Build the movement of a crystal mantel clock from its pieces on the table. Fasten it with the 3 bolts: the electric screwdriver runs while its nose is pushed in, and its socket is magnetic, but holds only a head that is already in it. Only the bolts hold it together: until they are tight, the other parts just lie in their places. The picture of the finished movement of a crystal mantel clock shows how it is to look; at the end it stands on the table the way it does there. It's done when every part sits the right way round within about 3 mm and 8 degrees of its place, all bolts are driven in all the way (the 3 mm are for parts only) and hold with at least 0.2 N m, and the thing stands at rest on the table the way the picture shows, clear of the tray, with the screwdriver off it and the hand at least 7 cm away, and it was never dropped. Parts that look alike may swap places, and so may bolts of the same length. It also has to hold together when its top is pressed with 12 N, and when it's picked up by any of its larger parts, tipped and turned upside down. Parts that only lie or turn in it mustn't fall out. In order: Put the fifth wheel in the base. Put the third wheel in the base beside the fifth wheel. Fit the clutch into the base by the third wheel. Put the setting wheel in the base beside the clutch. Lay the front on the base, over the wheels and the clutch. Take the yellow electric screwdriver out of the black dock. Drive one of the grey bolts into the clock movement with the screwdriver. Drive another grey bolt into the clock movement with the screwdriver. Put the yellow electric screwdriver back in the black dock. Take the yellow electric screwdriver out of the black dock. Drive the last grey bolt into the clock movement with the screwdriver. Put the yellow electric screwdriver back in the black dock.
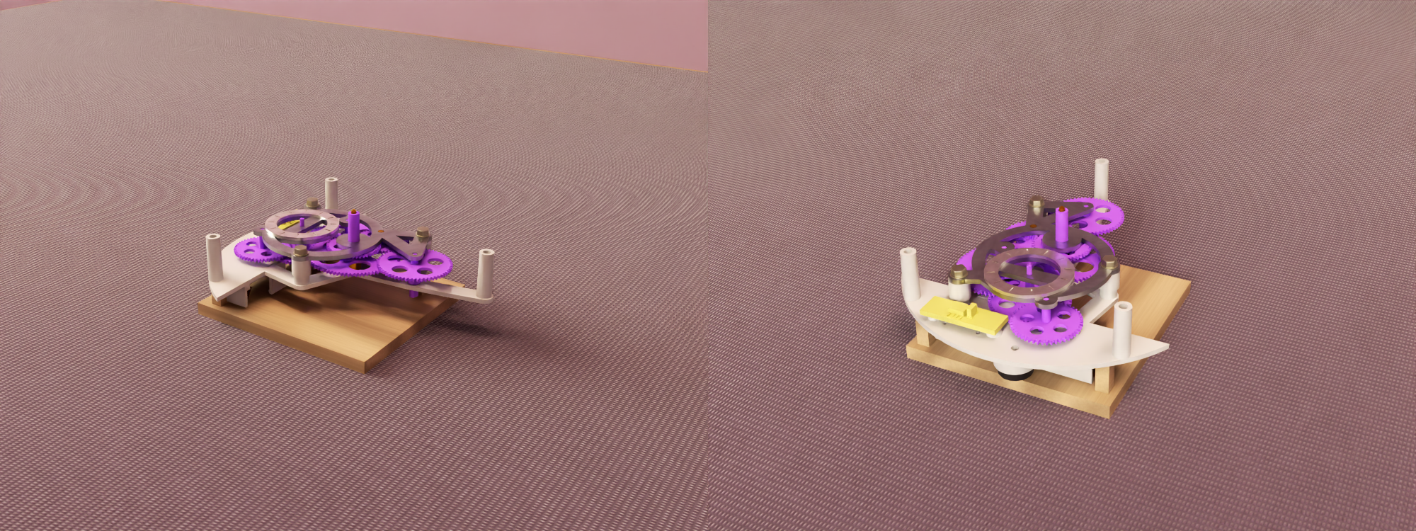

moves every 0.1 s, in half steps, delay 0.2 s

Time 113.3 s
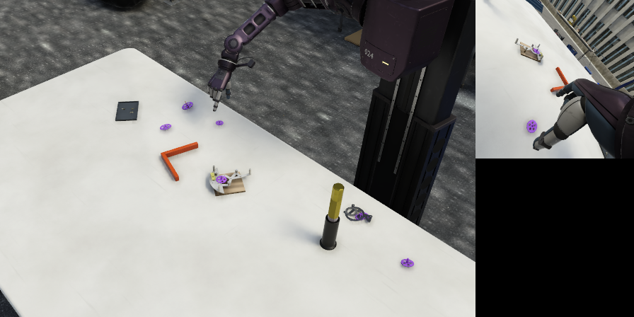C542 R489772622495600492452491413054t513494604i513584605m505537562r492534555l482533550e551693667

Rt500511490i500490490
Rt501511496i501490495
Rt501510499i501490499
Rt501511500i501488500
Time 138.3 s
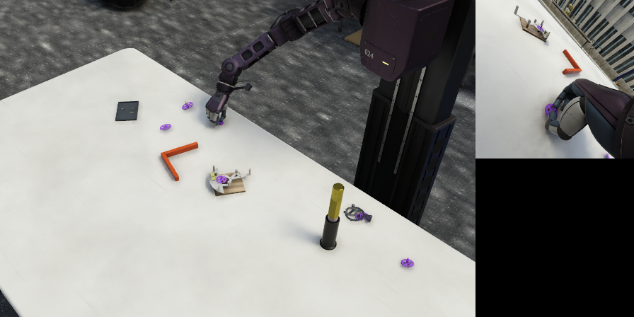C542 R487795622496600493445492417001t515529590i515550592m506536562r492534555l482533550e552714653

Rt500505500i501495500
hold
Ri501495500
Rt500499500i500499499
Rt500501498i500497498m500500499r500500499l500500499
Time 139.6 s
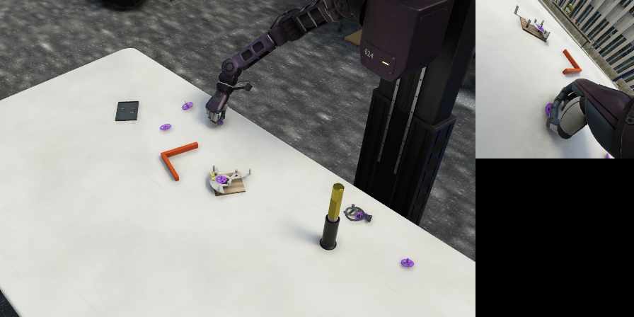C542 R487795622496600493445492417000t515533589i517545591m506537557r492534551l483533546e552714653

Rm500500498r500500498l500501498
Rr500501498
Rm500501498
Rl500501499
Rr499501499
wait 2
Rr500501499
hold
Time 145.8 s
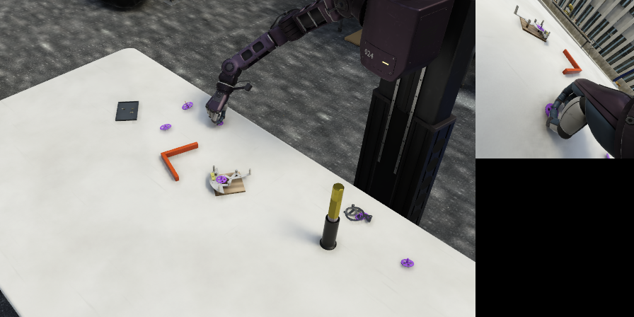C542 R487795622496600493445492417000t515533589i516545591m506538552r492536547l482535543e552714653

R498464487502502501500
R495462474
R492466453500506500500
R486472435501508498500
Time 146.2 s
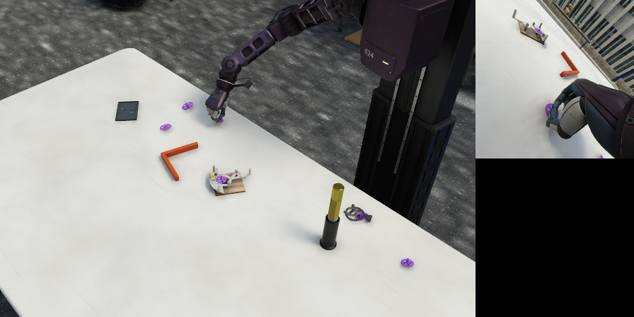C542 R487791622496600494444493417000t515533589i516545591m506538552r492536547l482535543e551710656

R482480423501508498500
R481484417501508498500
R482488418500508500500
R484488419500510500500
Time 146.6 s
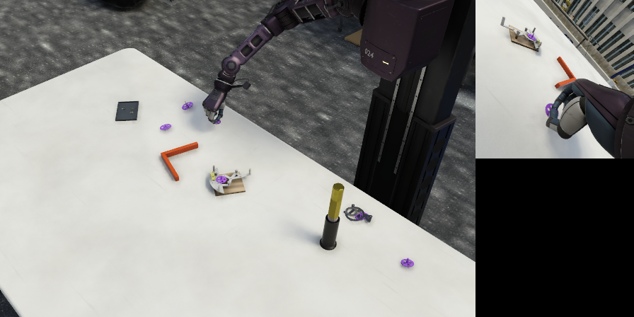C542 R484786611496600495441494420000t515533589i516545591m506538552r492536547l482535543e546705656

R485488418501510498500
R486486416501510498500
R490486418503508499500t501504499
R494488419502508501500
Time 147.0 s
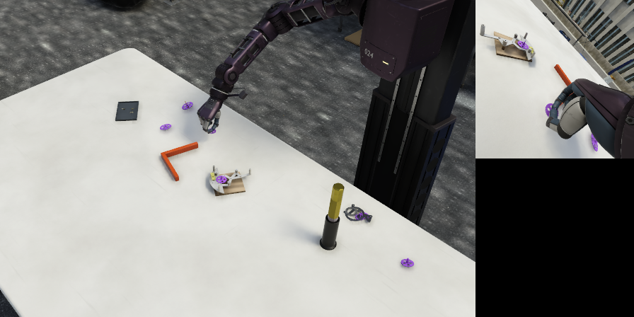C542 R480783595497600495436494423000t515533589i516545591m506538552r492536547l482535543e540707650

R500488420500508500500
R507486417501508498500
R510486419503508499500
R512488420502508501500
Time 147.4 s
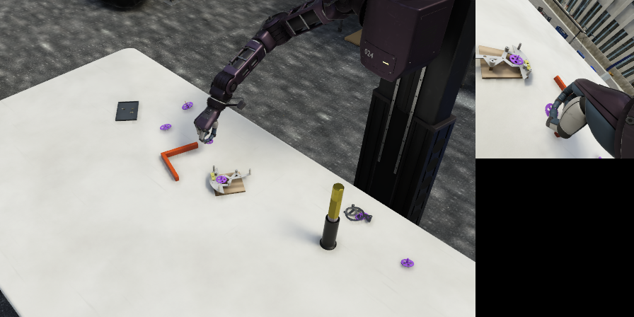C542 R479781579498600496432496427000t515533590i516545591m506538552r492536547l482535543e538713641

R513488419500508500500
R513488419500508500500
R514488417501508498500
R514488417503508499500
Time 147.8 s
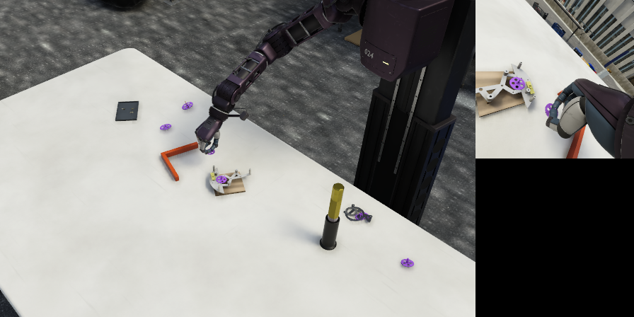C542 R481779563498600497428497431000t515533590i516545591m506538552r492536547l482535543e538719631

R519488417503508499500t500504498
R527488418502508501500
R534488422500508500500
R537488426501508498500
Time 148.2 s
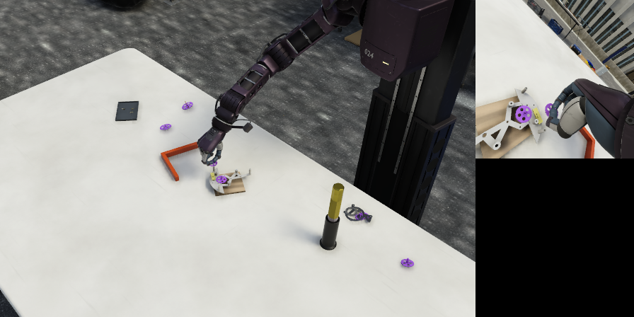C542 R483777547499600499424498435000t515533590i516545591m506538552r492536547l482535543e538724618

R537488429501508498500
R539490430501508498500
R541490431500506500500
R542490429502506501500
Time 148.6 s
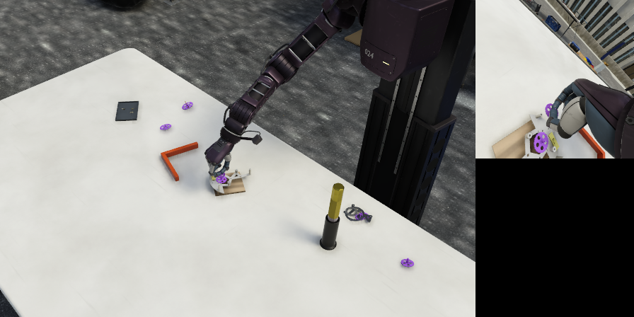C542 R490774532500600499421499439000t515533590i516545591m506538552r492536547l482535543e540728606

R543490428502506501500e513500437
R542490429501508498500
R538490439501506498500
R536492447501506498500
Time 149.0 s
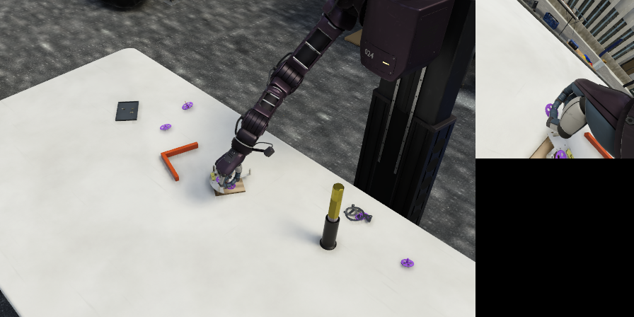C542 R498773518500600500418500443000t515533590i516545591m506538552r492536547l482535543e543729594

R530492452
R525492459500504500500
R520496468500504500500
R516498475
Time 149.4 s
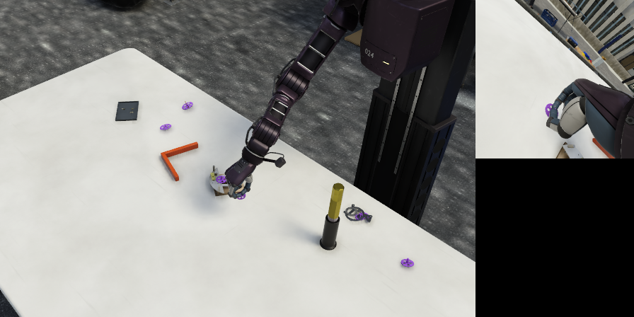C542 R504771507501600501416501446000t515533590i516545591m506538552r492536547l482535543e545729583

R511498483
hold
hold
hold
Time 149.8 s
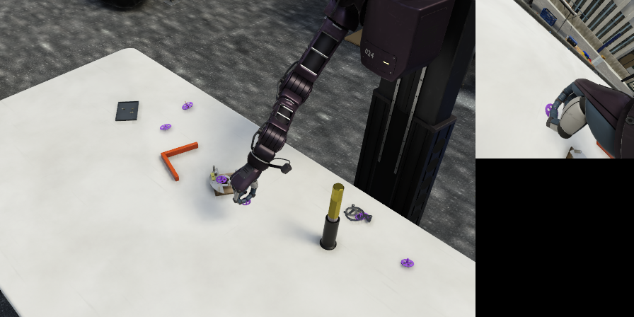C542 R507771501501600501415502448000t515533590i516545591m506538552r492536547l482535543e547728578

hold
R503498499
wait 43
Rt500505498 B500500498
B500499489
B501496472
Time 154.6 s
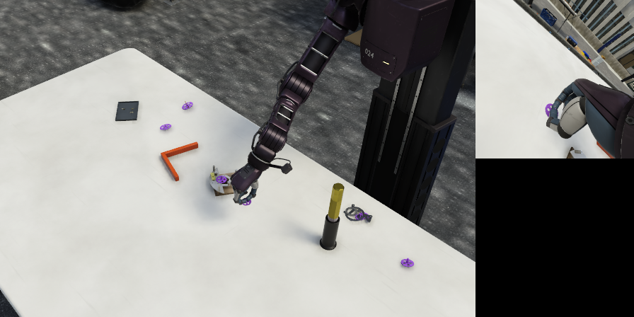C542 R507770501501600501415502448000t515533590i516545591m506538552r492536547l482535543e547728578

B501494455
B501493444
B502492439
B502492442
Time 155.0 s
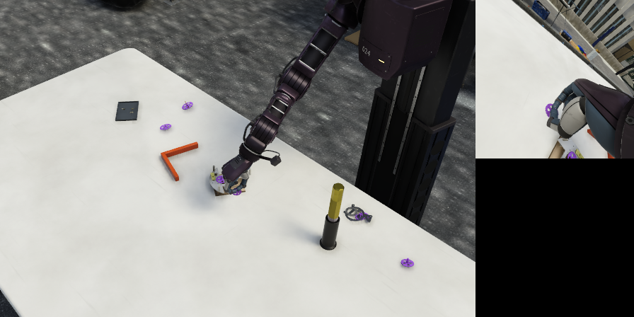C542 R499771514502600501410502456000t514533590i516545592m506538552r492536547l482535543e546728585

B501493449
B501495465
Rt501504498 B500498482
hold
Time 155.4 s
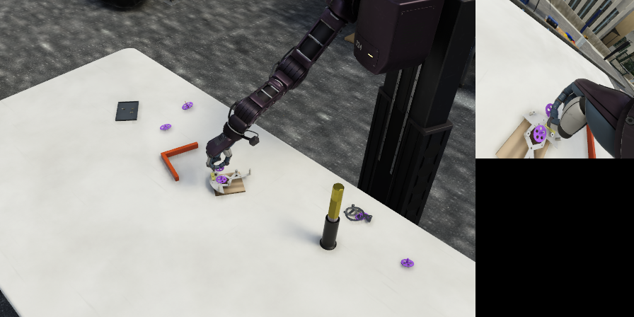C542 R488770538502600500404502472000t514534590i516545592m506538552r492536547l482535543e546728601

hold
hold
hold
hold
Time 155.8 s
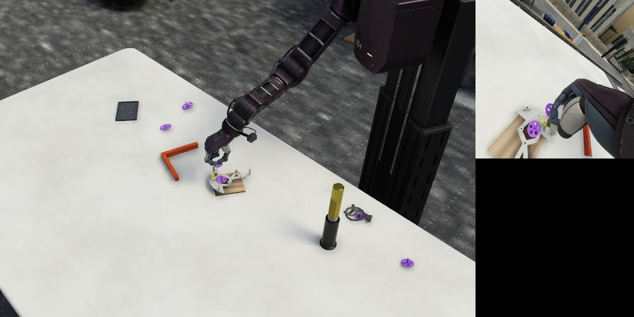C542 R487770540502600500404501473000t514533590i516545591m506538552r492536547l482535543e547728604

hold
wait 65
R503502499
R503512499499502502500
R502524501498504503500
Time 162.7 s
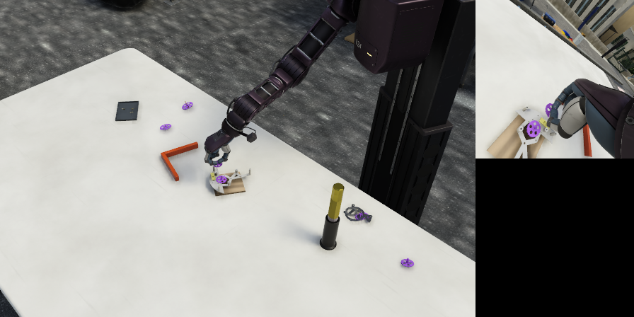C542 R487770541502600500404502473000t514533590i516545591m506538552r492536547l482535543e547728604

R500536500497506505500
R498546499499508506500
R498550499499506506500
R498548499498504503500
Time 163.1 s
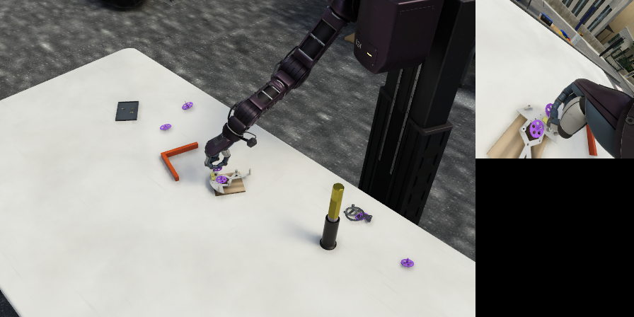C542 R487776541499600499403499476000t514533590i516545591m506538552r492536547l482535543e548729603

R501540498
R503536499
R503528499
R503522499
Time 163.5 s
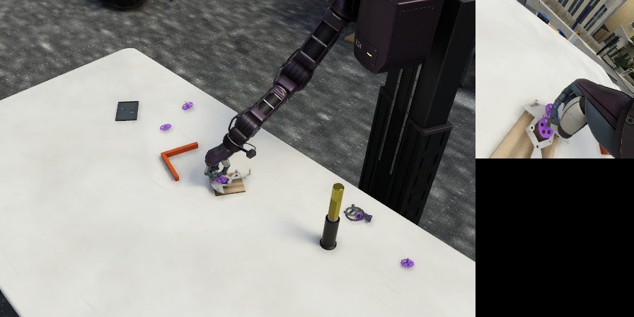C542 R487785541498600498402497479000t514533590i516545591m506538552r492536547l482535543e550730601

R503512499
hold
hold
hold
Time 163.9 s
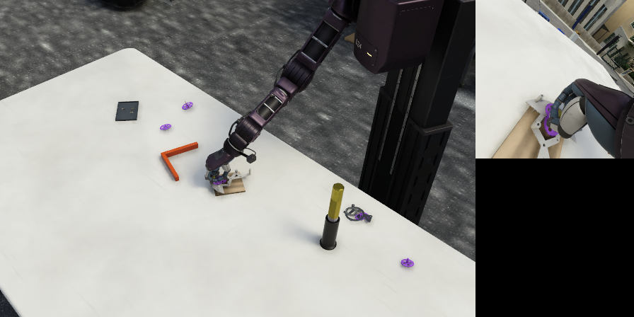C542 R487789541498600498402497479000t514533590i516545591m506538552r492536547l482535543e551730599

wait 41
Rt502504497
hold
hold
Rt501504498
hold
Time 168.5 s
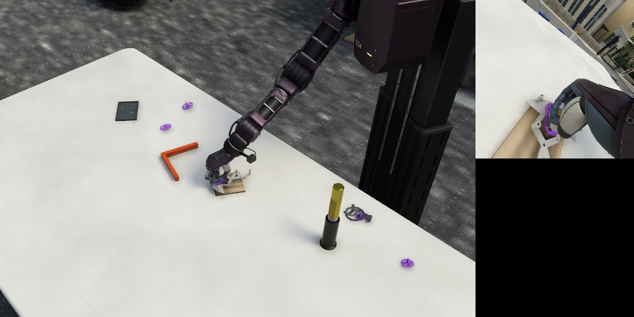C542 R487789541498600498402497479000t515533589i516545591m506538552r492536547l482535543e551730599

hold
hold
Rt500504498
hold
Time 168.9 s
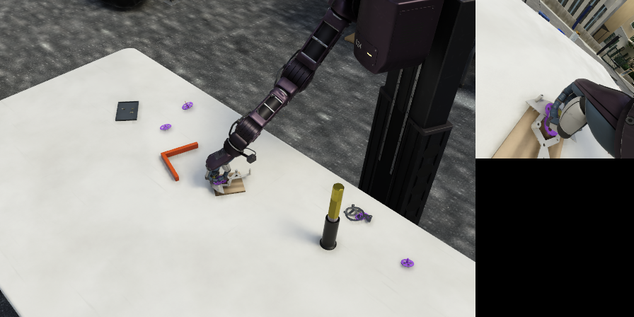C542 R487789541498600498402497479000t515533589i516545591m506538552r492536547l482535543e551730599

hold
hold
hold
hold
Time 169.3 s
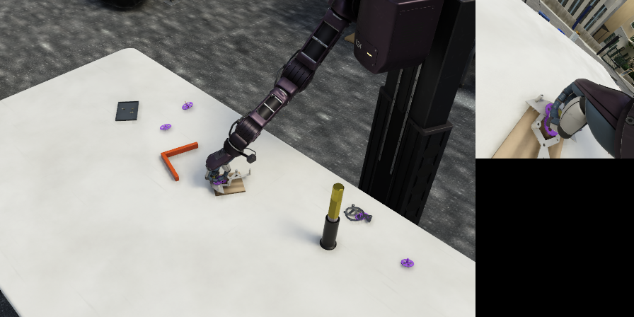C542 R487789541498600498402497479000t515533589i516545591m506538552r492536547l482535543e551730599

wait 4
R501500498502502504500
R501500498502504508500
R504500498501504510500
R503500499502502508500
R503500499503502507500
hold
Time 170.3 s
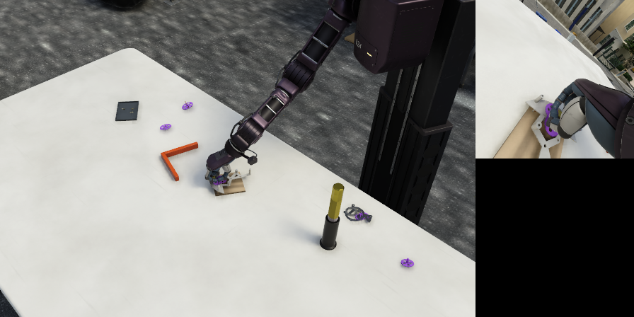C542 R487789541493600499402493481000t515533589i516545591m506538552r492536547l482535543e552731599

R501502498
hold
hold
R503500499
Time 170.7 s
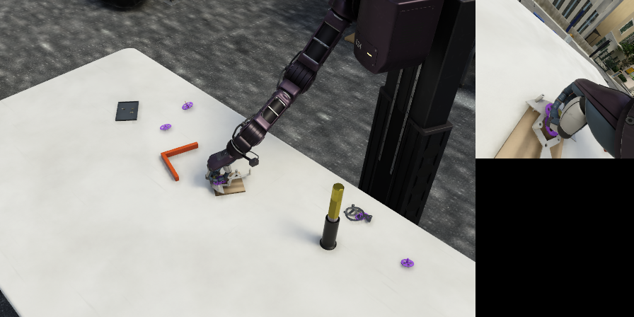C542 R487789541491600500402491481000t515533589i516545591m506538552r492536547l482535543e552731598

hold
Rt500504499
Ri501495498
hold
R500502500t501504498
hold
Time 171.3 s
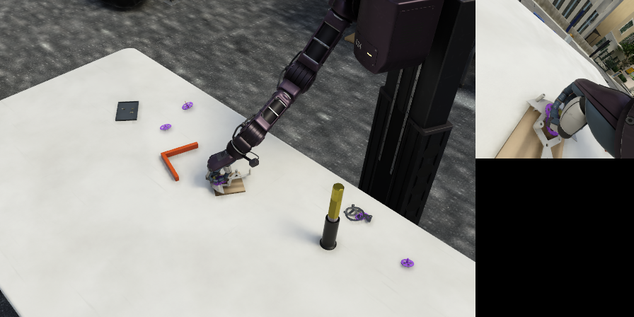C542 R487790541491600500402491481000t514533590i516545592m506538552r492536547l482535543e553731598

R503500499
hold
hold
hold
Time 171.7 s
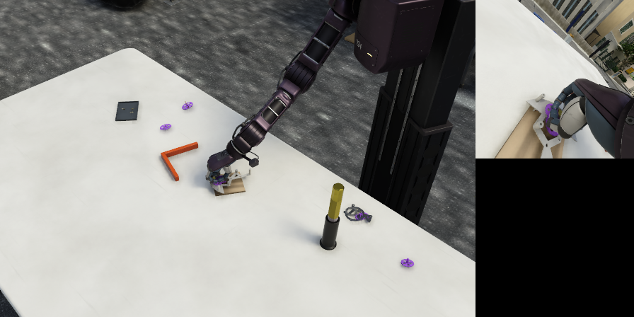C542 R487790541491600500402491481000t514533590i516544592m506538552r492536547l482535543e553731598

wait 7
R500500500
R498500499i501496497
hold
hold
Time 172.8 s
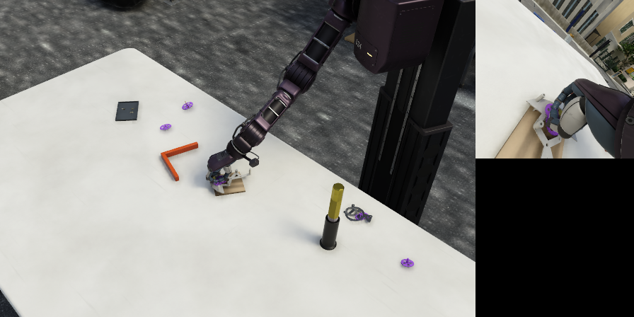C542 R487790541491600500402491481000t514533590i516544592m506538552r492536547l482535543e553731598

hold
R499500497
hold
hold
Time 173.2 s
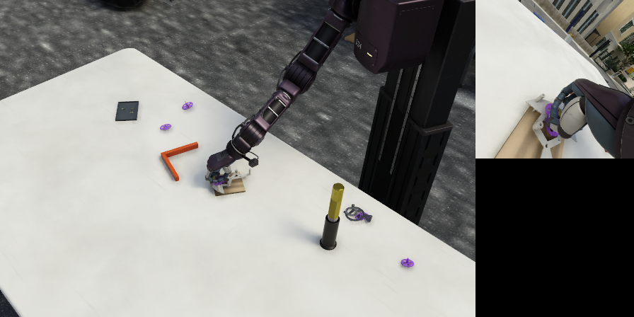C542 R487790541491600500402491481000t515533590i516544591m506538552r492536547l482535543e552731598

R500502500
R498502499
hold
hold
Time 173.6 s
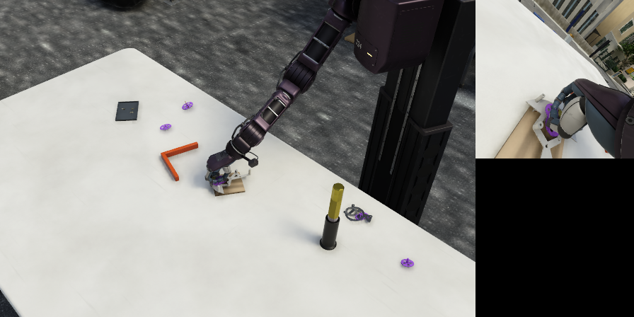C542 R486790541491600500402491481000t514533590i516544591m506538552r492536547l482535543e552730598

R501500498i500496498
hold
hold
R503500499
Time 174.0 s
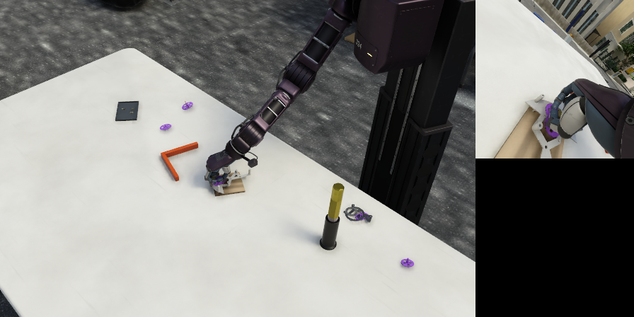C542 R486790541491600500402491481000t514533590i516544591m506538552r492536547l482535543e552730598

R504500500498500503500
R504502500497500508500
R504502500498500511500
R504500500498500511500
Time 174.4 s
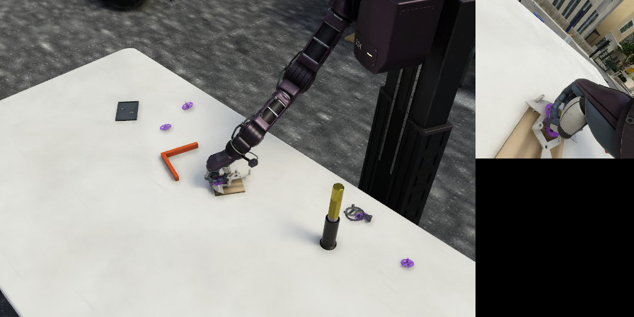C542 R486790541490600499402490481000t514533590i516545591m506538552r492536547l482535543e552731598

hold
hold
hold
hold
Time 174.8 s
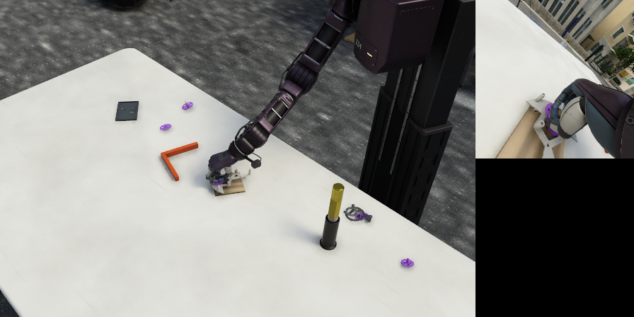C542 R487790541484599498403484482000t514533590i516545591m506538552r492536547l482535543e554732599

hold
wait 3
R501502498
hold
hold
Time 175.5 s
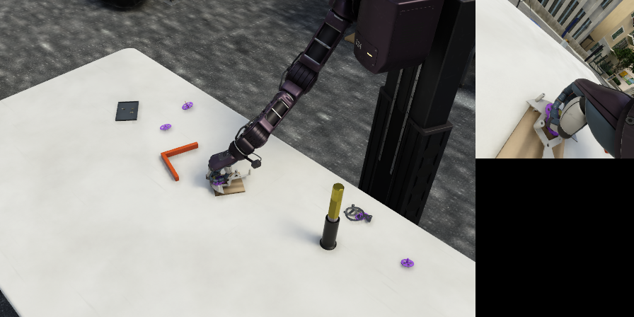C542 R487790541484599498403484482000t514533590i516545591m506538552r492536547l482535543e554732599

hold
Re553516460
hold
hold
R503498502
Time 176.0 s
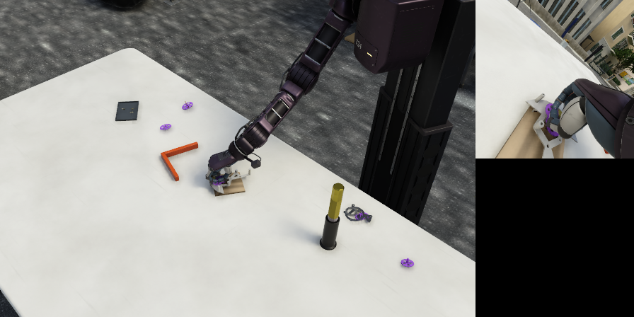C542 R486789540484599497403484481000t515533590i516545591m506538552r492536547l482535543e557733597

R502494501
Re496500507
R501494498
hold
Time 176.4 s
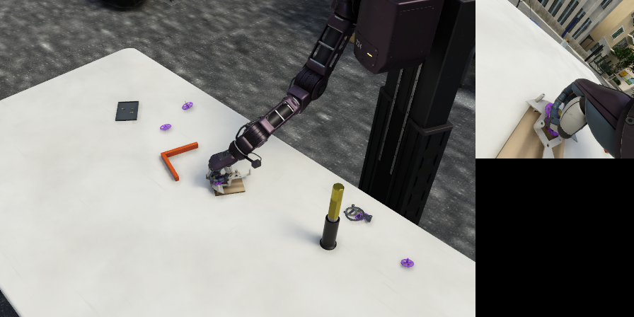C542 R487789541484599498403484482000t515533590i516545591m506538552r492536547l482535543e561734595

R501498498
hold
hold
hold
hold
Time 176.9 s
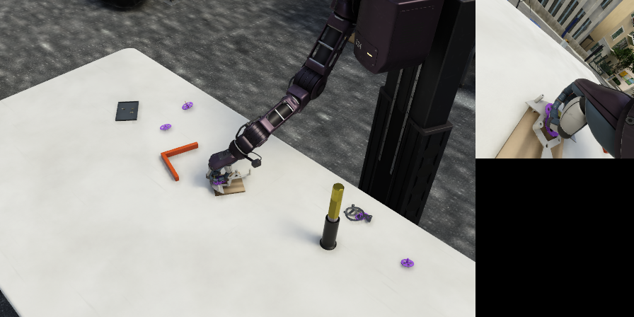C542 R487789541484599498403484482000t515533590i516545591m506538552r492536547l482535543e560734595

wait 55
R501500498501500498500
R501500498501498494500
R501498498504498490500e482492503
R500500500505498489500
R500500500504498490500e478490505
hold
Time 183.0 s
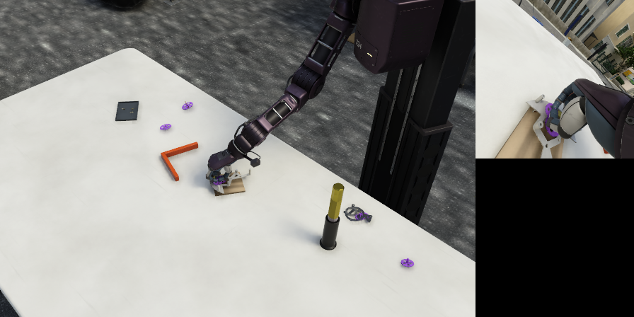C542 R487789540488599499403488480000t515533590i516545591m506538552r492536547l482535543e559733595

R500500500e487494506
R502502501
Re490496508
hold
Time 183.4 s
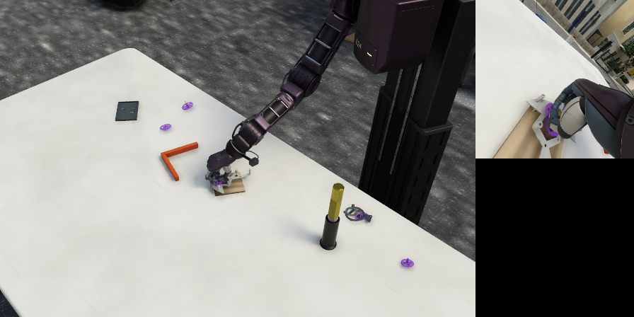C542 R487789541492600500402492480000t515533590i516545591m506538552r492536547l482535543e556732596

hold
R503502499
hold
hold
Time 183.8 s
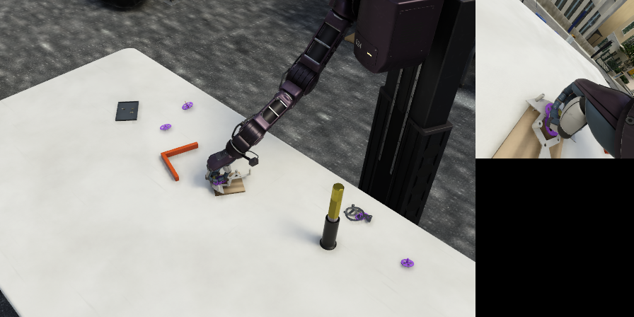C542 R487789541491600500402492480000t515533590i516545591m506538552r492536547l482535543e554731597

hold
hold
hold
R501502498
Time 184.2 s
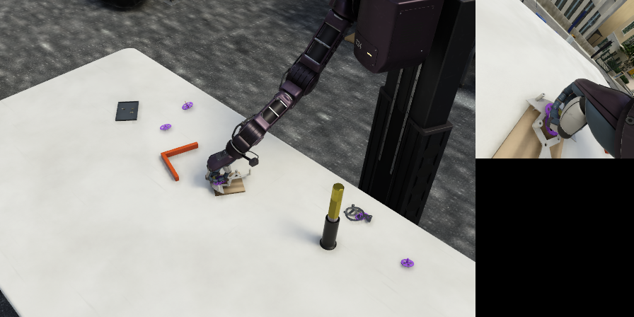C542 R487790541491600500402492480000t515533590i516545591m506538552r492536547l482535543e555731597

Re492496502
R501498498e500500500
hold
hold
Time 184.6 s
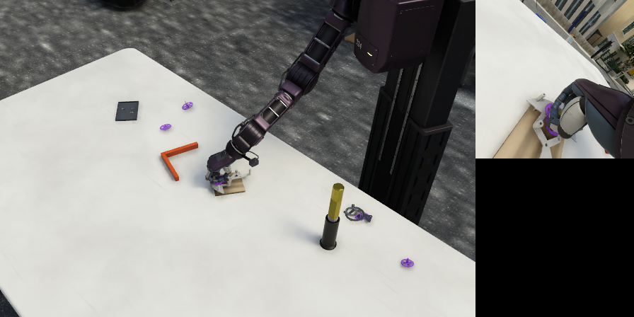C542 R487790541491600500402492479000t514533590i516545591m506538552r492536547l482535543e554731597

hold
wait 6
R501500498
hold
R500502500
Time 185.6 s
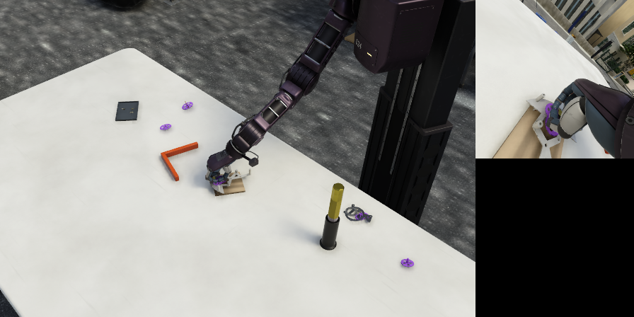C542 R487790541492600500402492480000t514533590i516545591m506538552r492536547l482535543e554731597

R500502500
R498502499
hold
hold
